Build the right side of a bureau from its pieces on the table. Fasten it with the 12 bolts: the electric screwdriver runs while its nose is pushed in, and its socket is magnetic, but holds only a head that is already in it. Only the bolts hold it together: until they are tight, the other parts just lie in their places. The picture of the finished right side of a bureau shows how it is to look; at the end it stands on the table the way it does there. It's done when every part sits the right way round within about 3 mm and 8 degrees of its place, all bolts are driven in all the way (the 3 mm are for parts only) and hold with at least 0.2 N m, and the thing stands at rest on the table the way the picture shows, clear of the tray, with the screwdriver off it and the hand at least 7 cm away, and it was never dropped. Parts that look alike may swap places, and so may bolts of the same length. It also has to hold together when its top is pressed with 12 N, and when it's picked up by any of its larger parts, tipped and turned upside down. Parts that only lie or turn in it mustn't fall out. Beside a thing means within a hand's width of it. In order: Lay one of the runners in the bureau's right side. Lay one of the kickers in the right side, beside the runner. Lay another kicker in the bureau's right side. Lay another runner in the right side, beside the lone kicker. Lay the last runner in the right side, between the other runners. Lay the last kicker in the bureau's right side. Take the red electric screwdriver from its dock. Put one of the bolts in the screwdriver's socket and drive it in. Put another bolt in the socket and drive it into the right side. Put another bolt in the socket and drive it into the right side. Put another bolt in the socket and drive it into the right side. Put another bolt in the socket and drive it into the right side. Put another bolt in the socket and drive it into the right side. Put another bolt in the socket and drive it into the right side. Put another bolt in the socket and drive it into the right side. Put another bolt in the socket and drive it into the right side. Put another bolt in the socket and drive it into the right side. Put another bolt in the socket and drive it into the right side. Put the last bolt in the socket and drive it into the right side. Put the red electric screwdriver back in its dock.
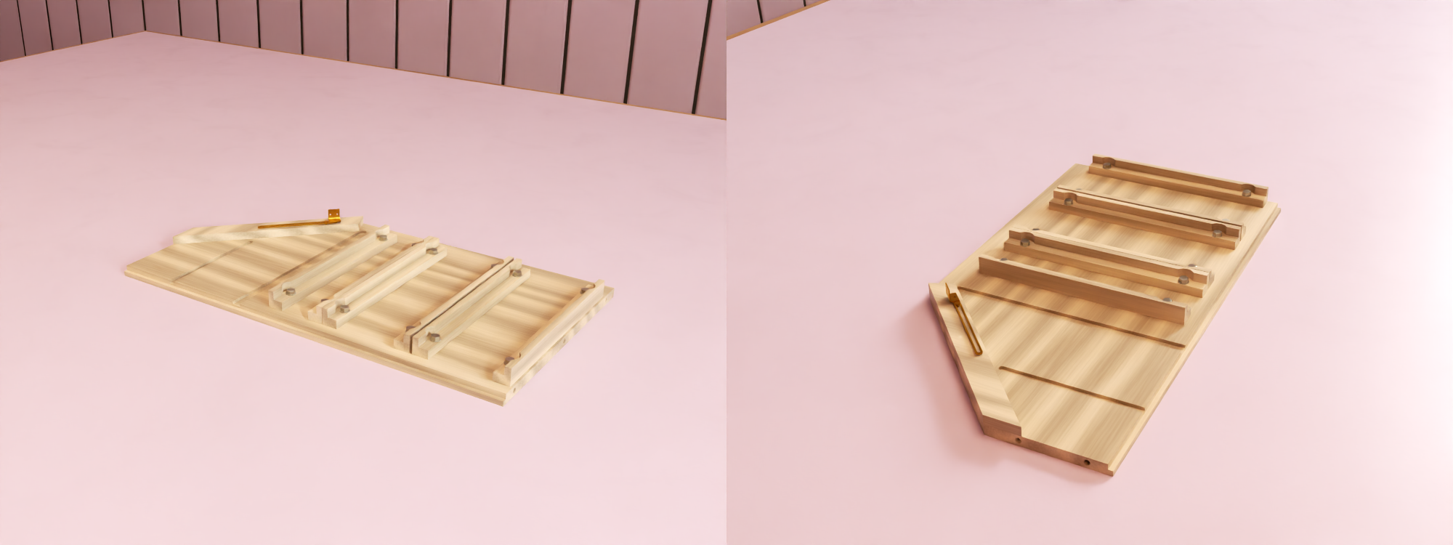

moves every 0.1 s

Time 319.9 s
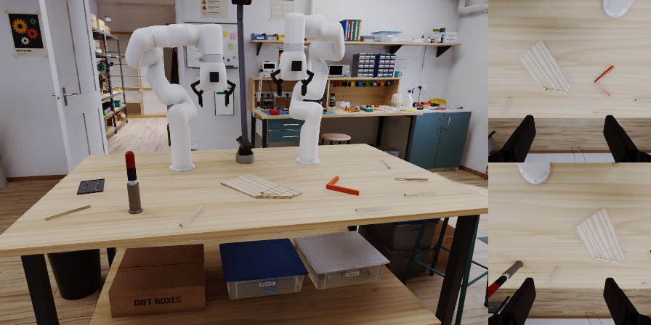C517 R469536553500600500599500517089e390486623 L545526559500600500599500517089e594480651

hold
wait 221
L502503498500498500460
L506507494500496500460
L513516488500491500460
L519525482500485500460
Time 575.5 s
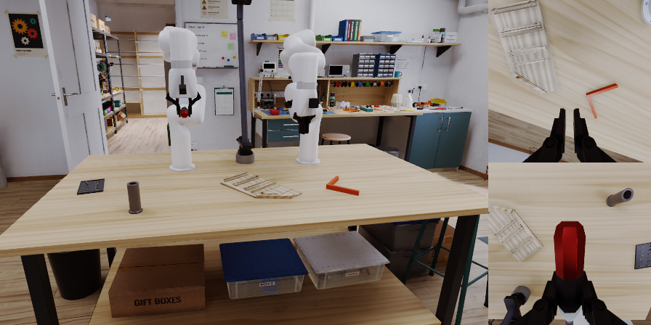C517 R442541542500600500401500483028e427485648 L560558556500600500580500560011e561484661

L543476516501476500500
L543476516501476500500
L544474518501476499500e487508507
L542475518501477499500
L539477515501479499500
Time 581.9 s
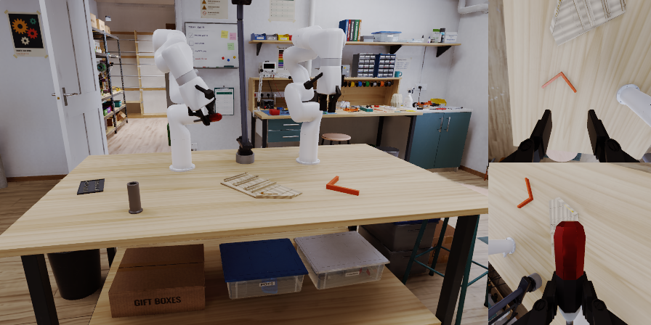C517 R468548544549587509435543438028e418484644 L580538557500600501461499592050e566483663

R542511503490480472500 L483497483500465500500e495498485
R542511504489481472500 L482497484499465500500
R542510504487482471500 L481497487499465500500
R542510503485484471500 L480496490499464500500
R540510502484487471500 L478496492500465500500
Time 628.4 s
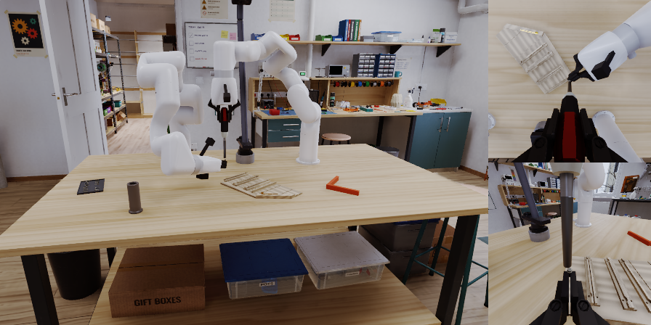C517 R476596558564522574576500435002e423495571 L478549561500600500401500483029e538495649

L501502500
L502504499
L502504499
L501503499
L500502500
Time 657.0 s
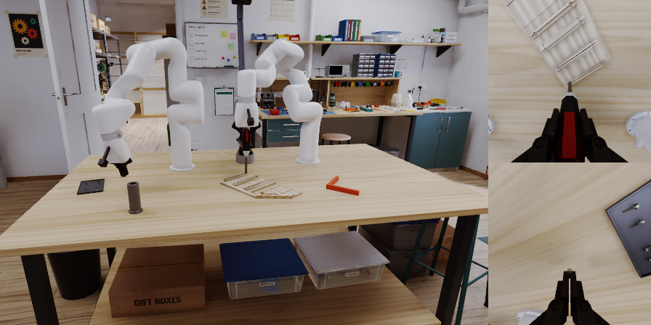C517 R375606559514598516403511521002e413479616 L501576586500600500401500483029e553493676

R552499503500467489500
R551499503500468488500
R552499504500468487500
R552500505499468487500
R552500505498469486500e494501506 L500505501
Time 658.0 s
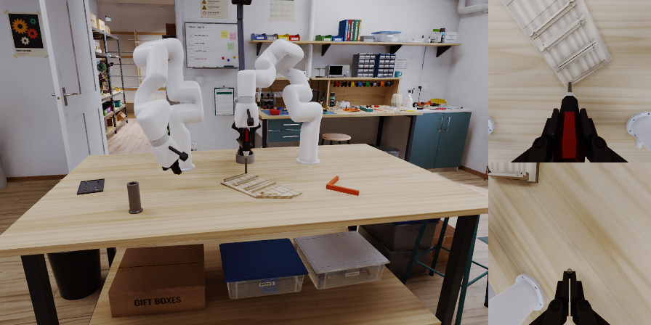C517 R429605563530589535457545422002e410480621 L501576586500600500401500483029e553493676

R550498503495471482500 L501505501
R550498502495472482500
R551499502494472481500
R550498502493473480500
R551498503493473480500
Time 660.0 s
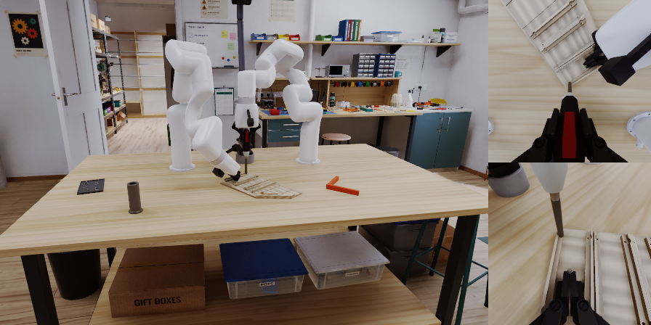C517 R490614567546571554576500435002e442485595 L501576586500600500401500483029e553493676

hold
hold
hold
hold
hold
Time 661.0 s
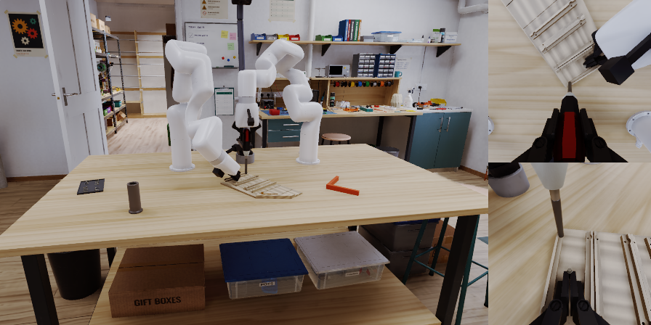C517 R490614567546571554576500435002e442485595 L501576586500600500401500483029e553493676

L500499500
hold
hold
hold
R500502500
R500503500
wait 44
R500502500 L500498500
R500500500 L500497500
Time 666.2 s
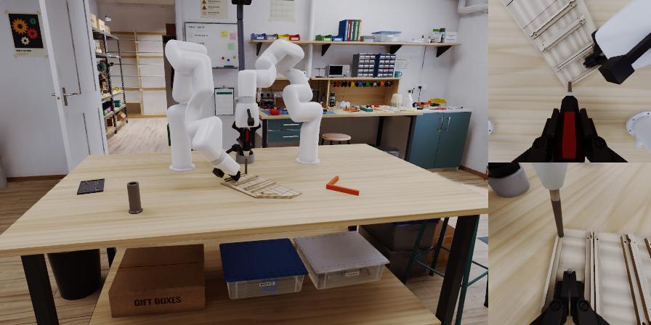C517 R490614567546571554576500435002e443485595 L501576586500600500401500483029e553493677

R500497500 L500492500
R500493500 L500486500e499502502
R500491499 L499481500
R500492499 L499478501
L499479500
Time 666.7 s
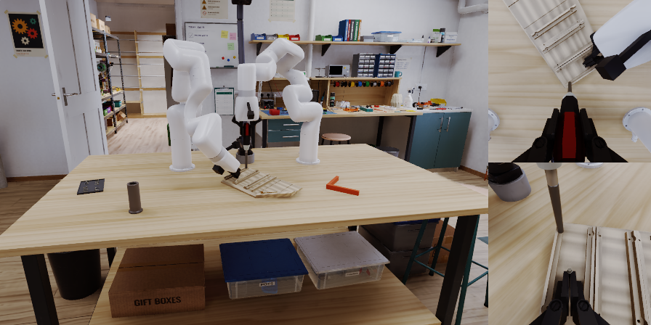C517 R490610567546571554576500435002e440484597 L501568586500600500401500483029e553494678

R500499500 L500483500
R500501500 L500489500
hold
hold
hold
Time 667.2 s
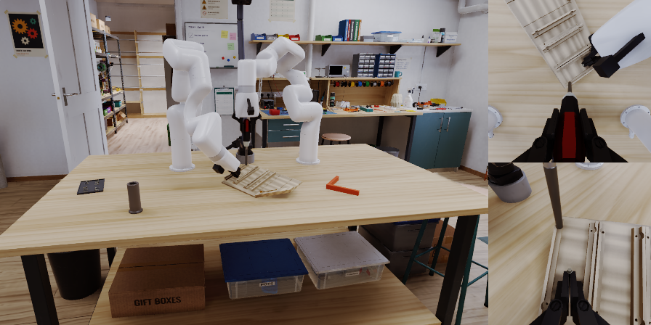C517 R490609567546571554576500435002e439484598 L501565586500600499401500483029e554494678

hold
hold
hold
hold
hold
hold
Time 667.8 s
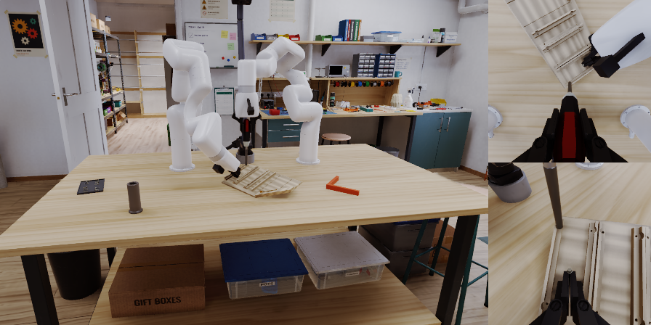C517 R490609567546571554576500435002e439484597 L501565586500600499401500483029e554494678

hold
hold
R498500499500501501500
R494494497500503504500
R488484494499507508500
R481471490499511513500
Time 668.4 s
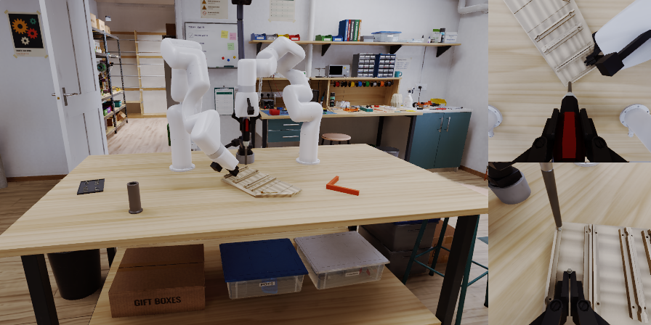C517 R487606566545573551572504431002e435482601 L501565586500600500401500483029e554493678

R474464487499514517500
R472458485498516519500
R471458485497517519500
R470458484497518519500e458503533
R470457484497519518500
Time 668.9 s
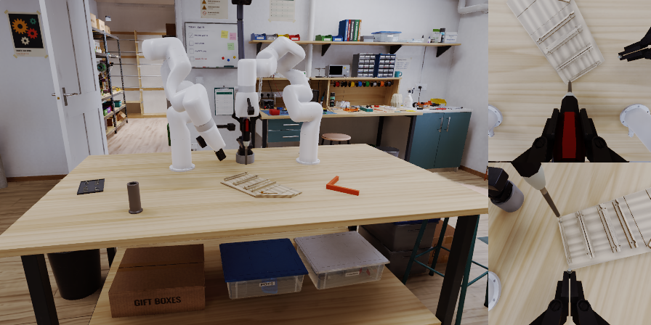C517 R473586559532587536545520413002e410480619 L501565586500600500401500483029e554493678

R470454483496520517500
R470456485495520517500
R469457485495520516500
R469456484494520515500
R468455483493521514500
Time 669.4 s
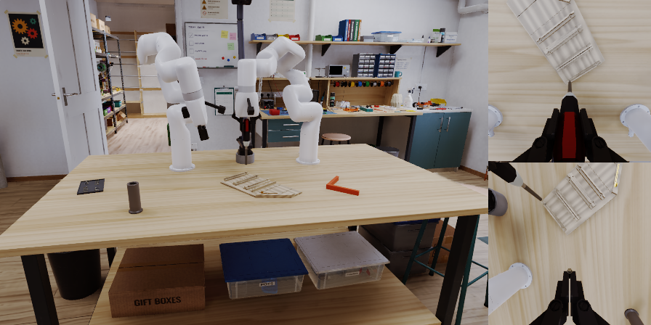C517 R457563550517597518503517402002e401483634 L501565586500600500401500483029e554493678

R469456483492521513500
R470457485492521512500
R475461487493518510500
R482471490494513507500
R488483494496508505500
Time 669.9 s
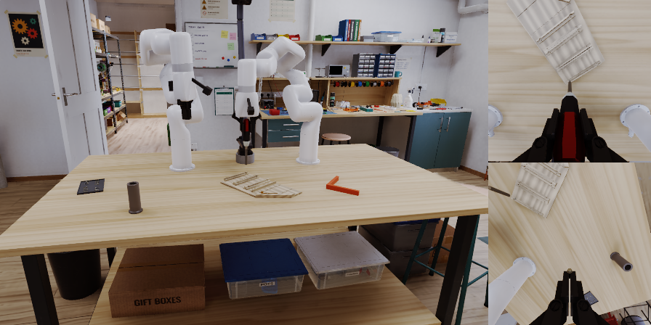C517 R443542543502600501468502405002e403485641 L501565586500600500401500483029e554493678

hold
R499497499500501501500
hold
hold
hold
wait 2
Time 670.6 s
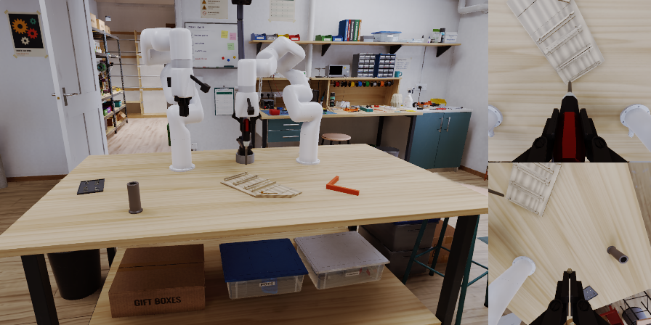C517 R442540542500600500465500406002e404485641 L501565586500600500401500483029e554493678

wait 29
R500502501500500499500 L499498499
R503507502501499495500 L495495494
R507514504501497490500 L489490488
R513524508502494483500 L482483480
R518532511502492476500 L475478474e486494468
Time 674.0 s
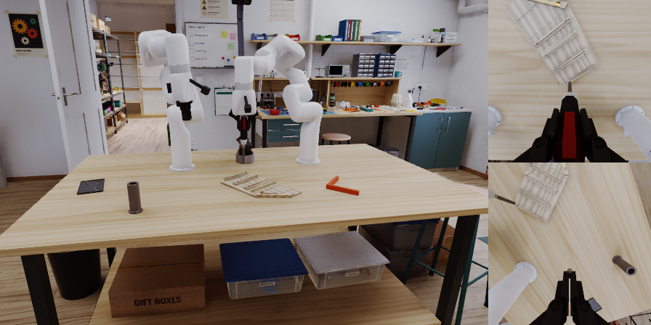C517 R445546544513599502470506405002e401487643 L496561581500600500401500483029e552491672

R521539513502490472500 L471474469500500500500
R522541513501490469500 L469473468
R522540513500490468500 L472474469499500500500
R522540513499491467500 L473479473
R522542513498492467500 L479488479
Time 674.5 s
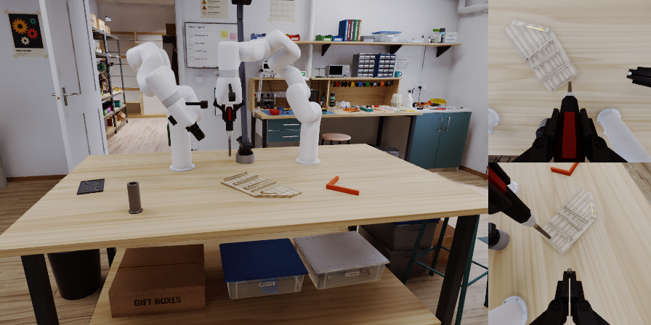C517 R456566550561579510495517402002e389491643 L481548566501600500401501483029e542492652

R521543513498493467500 L487497485
R521541513496494468500e469508456 L494503493
R522541514496495468500 L497505498
R522540513495497469500e457530434
R520537511495498472500
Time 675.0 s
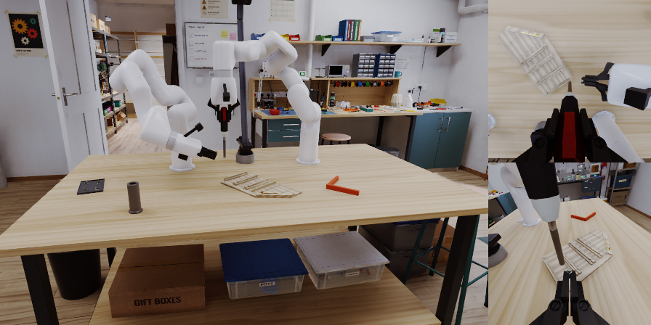C517 R467587557593532516514508401002e371499617 L478549562500600500401500483029e539494649

R519529510497499479500
R518520508498499486500
R513509505
R508503502499500499500
hold
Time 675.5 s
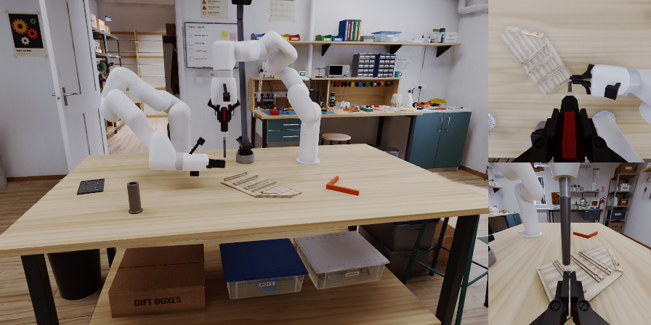C517 R475596560598511517517500401002e359517601 L478549562500600500401500483029e539494648

hold
hold
hold
R500500500
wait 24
L500500499
L500501498
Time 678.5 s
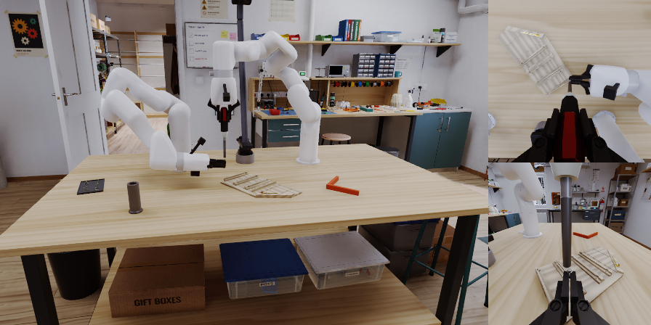C517 R476596560598511516517500401002e358517601 L478549561501600500401500483029e539494648

L501503498
L500503499
L500503499
L500502500
L500501499
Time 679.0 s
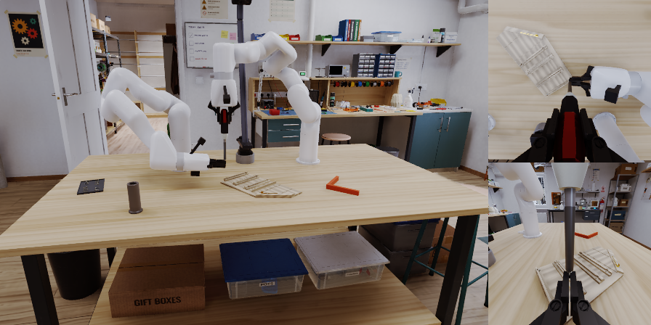C517 R475596560598511516517500401002e358517601 L478551561501600500401501483029e538495648

L500500499
R500499500
L501500501
L501500502
L499501502
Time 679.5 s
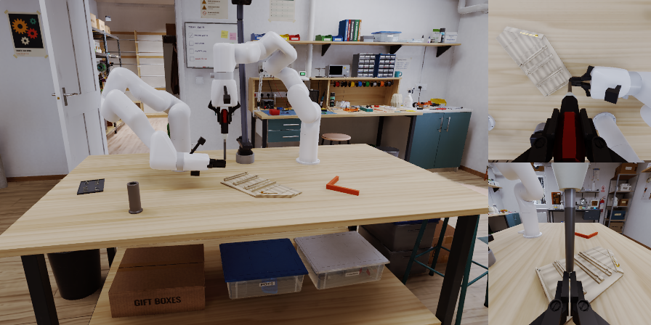C517 R475596561598511516517500401002e358517601 L478551561500600499401500483029e538495649

hold
L498500500
L499501499
L500502500
L501503500
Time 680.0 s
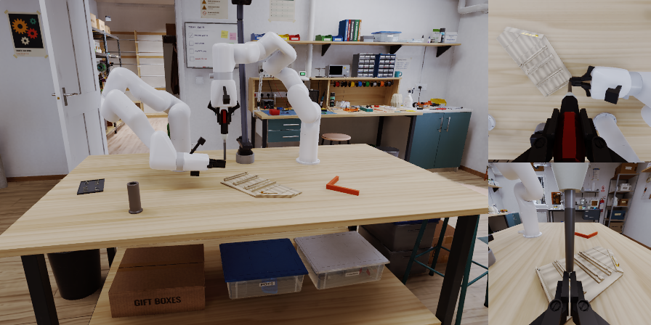C517 R475596560598511516516500401002e359517601 L478551561501600499401501483029e538495648

L501505501
L500506501
L500507501
hold
L501504501
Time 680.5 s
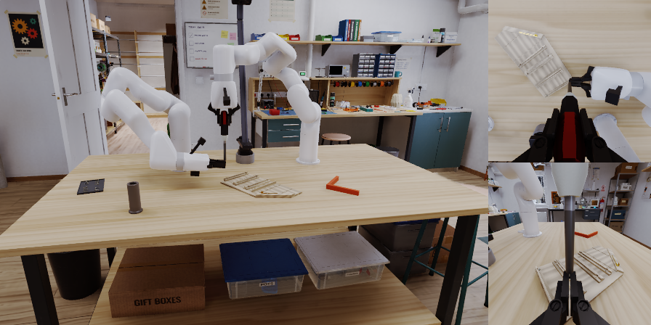C517 R475597560598511516516500401002e359517601 L478552561501600499401500483028e538495649

L500500501
L500498501
L500497500
hold
R500500499
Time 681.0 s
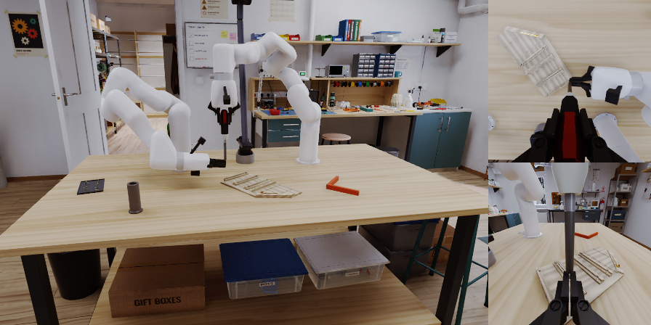C517 R476596561598511517517500401002e358517601 L478552561501600499401501483028e538495649

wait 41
R500500500500500500514
R500500500500500500503
hold
hold
R499500500
R495500499
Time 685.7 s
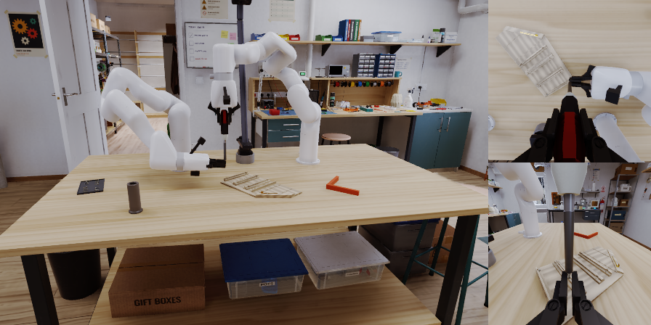C517 R475596560598511517517500401009e358517601 L478552561501600500401501483028e538495649

R489500498 L500500500
R480501497500500502500 L501504502
R470502498499500504500e511478517 L502510506
R460503497497500509500 L503519511
R453504498496499512500 L504526513
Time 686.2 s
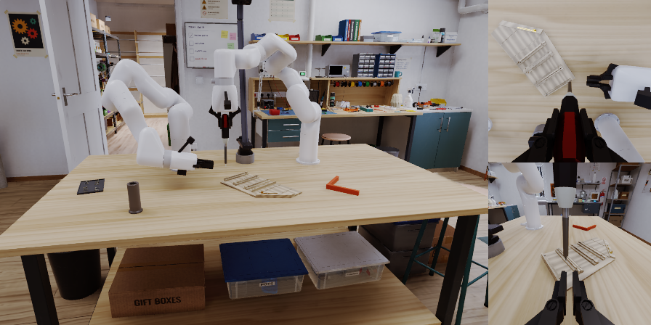C517 R460597559597521515516499401008e363508609 L479558564500600500401500483028e539494651

R451505499496499515500 L504528512
R448506499495499516500e535465523 L503526509
R446506499495498517500 L502518504
R445507499495498517500 L501511501
R445506499495498517500e533479509 L500504500
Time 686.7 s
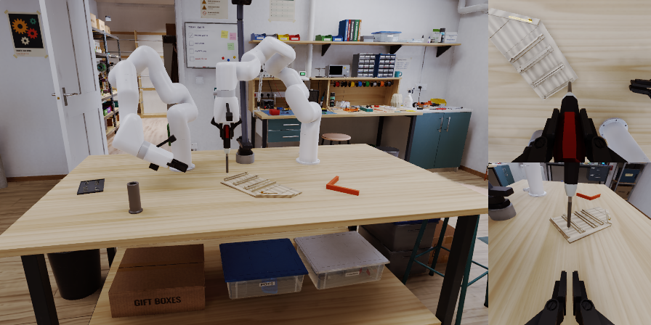C517 R432600559586549513518495402008e380491621 L480568567501600500401500483028e539495655

R447504499495498517500 L500501500
R445504497495498518500
R447505498495498517500
R448505498496498517500e521491498
R447505499496498517500
